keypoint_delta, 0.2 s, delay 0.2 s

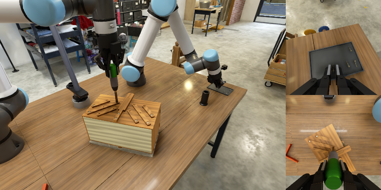R -130 283 589, 1 100 0, 70 0 72, 31. L 491 577 938, 44 86 25, 50 0 -87, 10. Camera 619, -1 57 82, 100 3 0

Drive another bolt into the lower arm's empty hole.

R500504500507499507493499493 L471498483535471520536470520
